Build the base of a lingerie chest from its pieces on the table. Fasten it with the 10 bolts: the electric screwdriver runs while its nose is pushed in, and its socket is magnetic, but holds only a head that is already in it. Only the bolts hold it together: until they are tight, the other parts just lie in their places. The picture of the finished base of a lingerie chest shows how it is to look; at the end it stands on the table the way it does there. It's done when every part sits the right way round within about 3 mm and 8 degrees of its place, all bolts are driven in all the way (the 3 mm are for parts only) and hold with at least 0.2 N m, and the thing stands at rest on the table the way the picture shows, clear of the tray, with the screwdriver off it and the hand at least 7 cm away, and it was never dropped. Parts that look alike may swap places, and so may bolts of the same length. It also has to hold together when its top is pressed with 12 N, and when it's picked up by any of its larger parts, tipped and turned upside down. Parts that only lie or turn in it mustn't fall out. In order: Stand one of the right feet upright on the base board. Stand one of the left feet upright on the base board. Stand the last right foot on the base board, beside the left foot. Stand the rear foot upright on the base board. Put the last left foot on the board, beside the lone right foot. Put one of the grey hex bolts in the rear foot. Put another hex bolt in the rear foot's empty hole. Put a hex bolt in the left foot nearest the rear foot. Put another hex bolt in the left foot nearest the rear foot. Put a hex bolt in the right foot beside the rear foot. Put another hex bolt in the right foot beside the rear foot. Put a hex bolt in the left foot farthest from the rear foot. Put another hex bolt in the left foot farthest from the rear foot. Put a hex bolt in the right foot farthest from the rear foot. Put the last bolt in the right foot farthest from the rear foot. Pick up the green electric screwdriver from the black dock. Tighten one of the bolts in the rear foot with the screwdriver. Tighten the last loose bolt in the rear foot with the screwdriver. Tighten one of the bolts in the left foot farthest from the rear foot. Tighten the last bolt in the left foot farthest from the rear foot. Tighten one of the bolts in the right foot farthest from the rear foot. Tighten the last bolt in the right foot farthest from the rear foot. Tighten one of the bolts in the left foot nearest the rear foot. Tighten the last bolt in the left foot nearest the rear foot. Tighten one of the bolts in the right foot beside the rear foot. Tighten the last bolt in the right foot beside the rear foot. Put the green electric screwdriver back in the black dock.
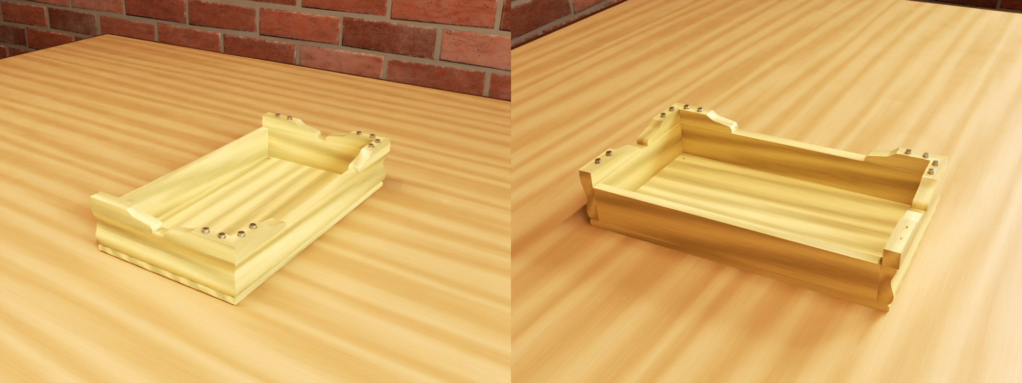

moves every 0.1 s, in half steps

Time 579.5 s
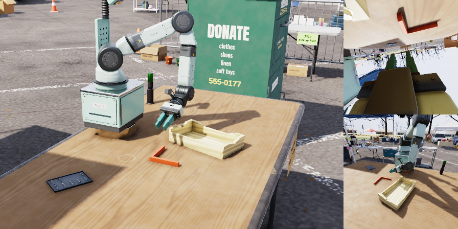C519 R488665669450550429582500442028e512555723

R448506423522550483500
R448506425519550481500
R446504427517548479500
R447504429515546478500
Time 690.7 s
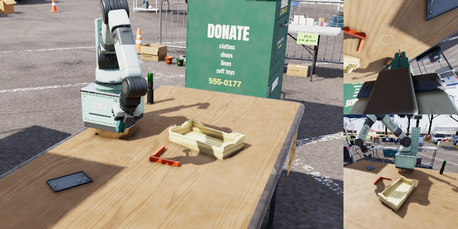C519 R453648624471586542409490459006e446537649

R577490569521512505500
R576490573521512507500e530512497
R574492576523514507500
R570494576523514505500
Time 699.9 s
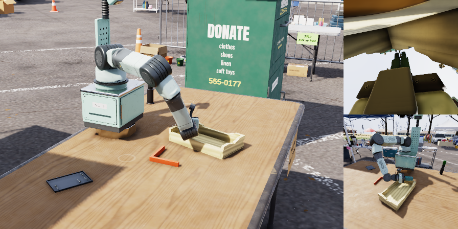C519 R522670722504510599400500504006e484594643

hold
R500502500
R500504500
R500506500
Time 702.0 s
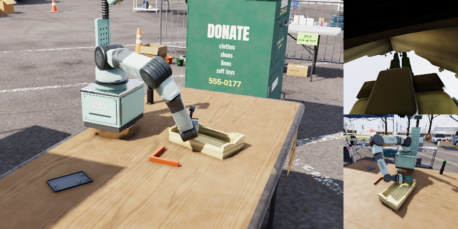C519 R523672722504510599400500504010e485595643

hold
R500498498
R501494494
R500488488
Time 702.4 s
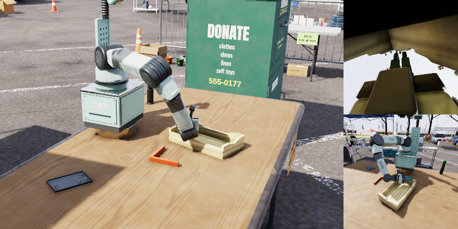C519 R523671721504510599400500504010e485595643

R500482486
R497478482498498500500
R495480464492496499500
R491488441484494500500
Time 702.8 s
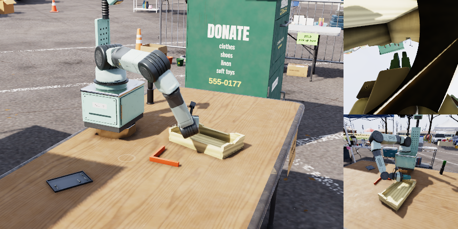C519 R522667714502514599400500502010e483589643

R485496415478490503500
R479504402476486502518
R476506396474486502500
R472504397474486502500
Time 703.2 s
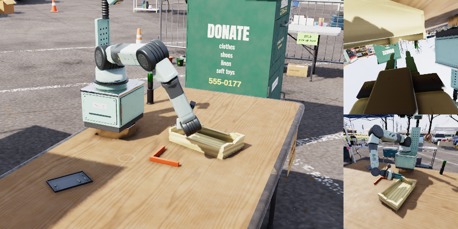C519 R517667693493532594400498493028e481578643

R467504400474486500500e484470498
R461508403476486500500
R455510402476486500500
R453510402476486500500
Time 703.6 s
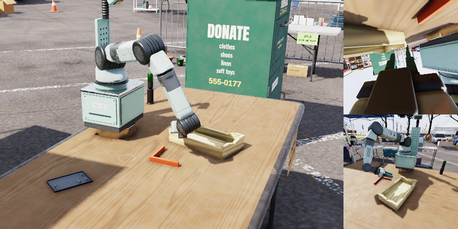C519 R509669674485547587401496485028e478572642

R451510404475486498500
R447508405475486498500
R444504409477488497500
R440504412479488497500
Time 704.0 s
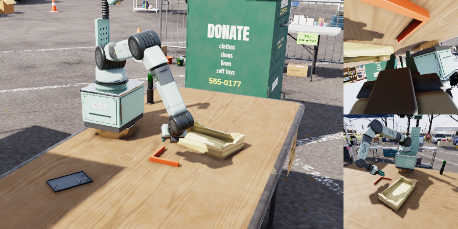C519 R497670654478562575403494477028e474568641

R434506413477486495500
R433510417477486495500
R430508416477488495500
R428506416477488495500e462484490
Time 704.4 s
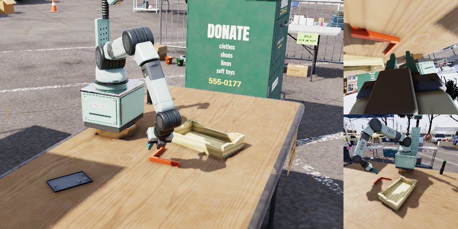C519 R481672633474576560406493468028e468564640

R425508420479486495500
R424508425479486495500
R422508427479488495500
R423506431479488493500
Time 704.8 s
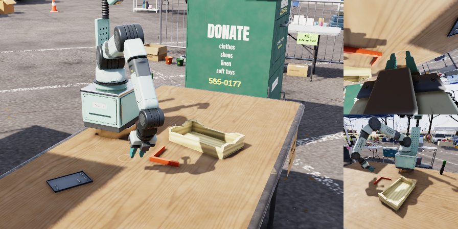C519 R464674617472585545409491461028e459561638

R417506432479488493500
R418504438481488493500
R414506442481486493500
R411508445479486493500
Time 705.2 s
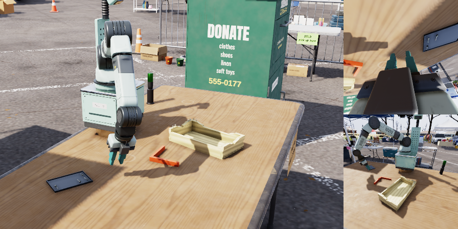C519 R445675604473592529412489453028e449557636

R407508447479488493500
R408508451480488491500
R404510454482488491500
R407512458482488491500
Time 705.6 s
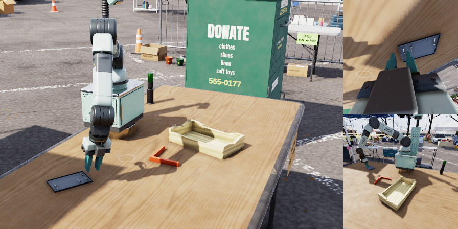C519 R424677593478597513416488447028e436555635

R405514464480486491500
R404514470480486491500
R403516472482488491500
R412518477484488490500
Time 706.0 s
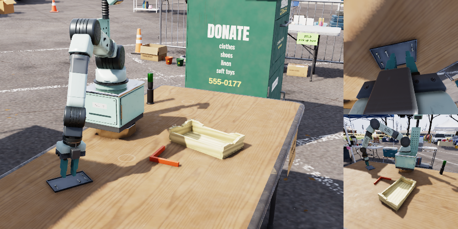C519 R403681587484599498421486441028e419556635

R425520483485490492500
R446520488489494494500
R469512495
R492504499498498498500
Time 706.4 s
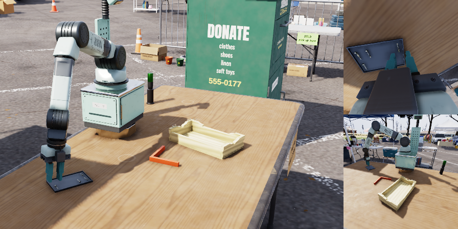C519 R393684585488599491423485438028e407559637

hold
hold
hold
hold
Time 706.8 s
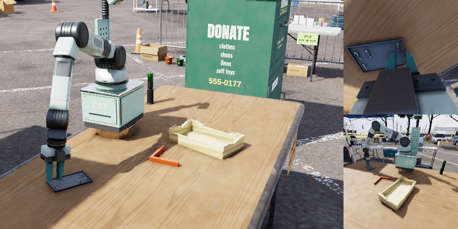C519 R393684585489599491423485438028e407559637

hold
hold
hold
hold
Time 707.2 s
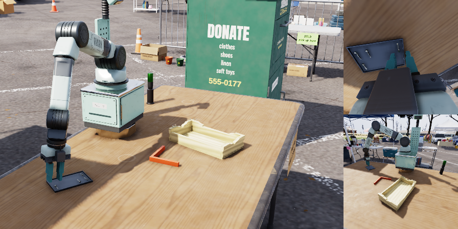C519 R393684585489599491423485438028e407559637

hold
hold
hold
hold
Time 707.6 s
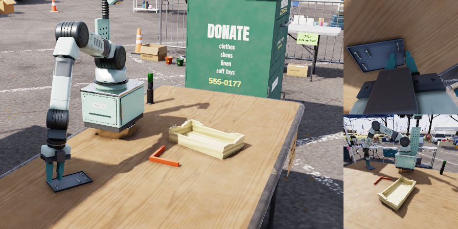C519 R393684585489599491423485438028e407559637

hold
hold
hold
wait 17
R502502500500500500482
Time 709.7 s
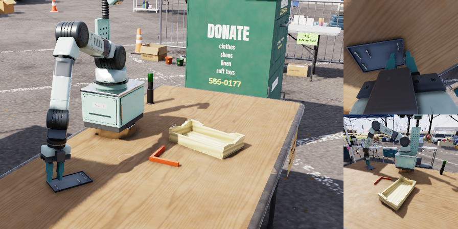C519 R393684585489599491423485438028e407559637

R502506498
R502510498
R500510500
R500510498
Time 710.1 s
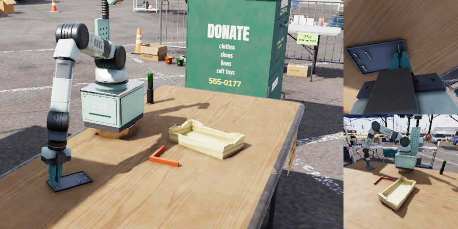C519 R394686585489599491423485438010e407560636

R502510498
R502512500
R502512500
R500512500
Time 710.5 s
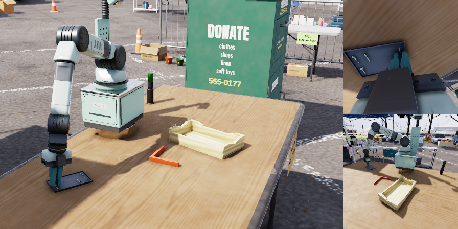C519 R394688585489599491423485438010e407562635

R500510500
R500508500
R500508500
R500508500
R500500500
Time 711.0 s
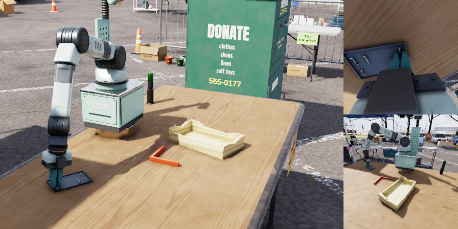C519 R394690585489599491423485438010e407564635

hold
hold
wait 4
R500500500500500500490
hold
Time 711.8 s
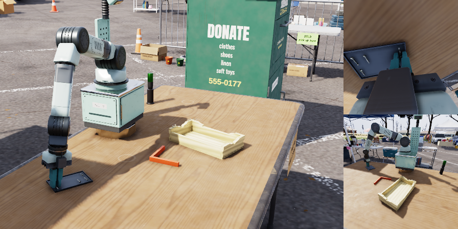C519 R394690585489599491423485438010e407563635

hold
hold
hold
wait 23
R502490502
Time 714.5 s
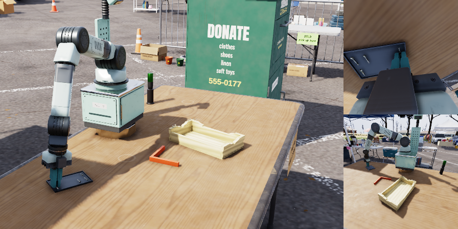C519 R394690585489599491423485438006e407563635

R507464503502498502500
R515436508503494504500
R529418516505488503500
R542414524509484505500
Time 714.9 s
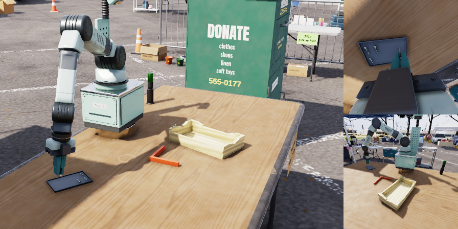C519 R398675587487599492427485433006e411553639

R555420530511480508500
R562428535512476510500
R565438541512474510500
R571446544512472512500
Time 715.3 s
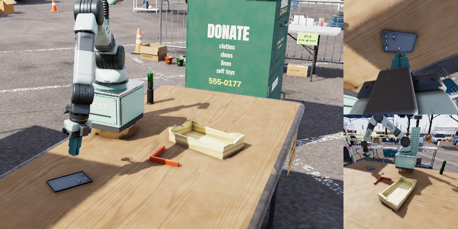C519 R412660596480598498442486420006e422539646

R579456543512472514500
R583464540513470516500
R583470542511468517500
R582476544509468517500
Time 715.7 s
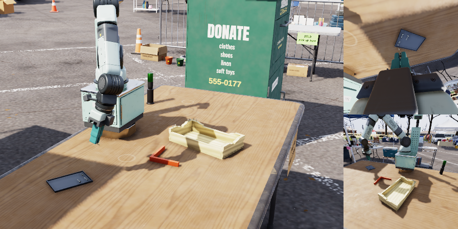C519 R430652604469595499464488408006e437532652

R584482548509468517500
R586484550509466519500e565490527
R586488548507468519500
R590488545505466519500
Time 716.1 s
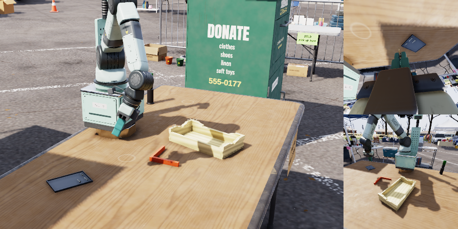C519 R449649615456590495490490401006e452529658

R586488544503468520500
R588488543501466520500
R589490541499466520500
R589492539499466520500
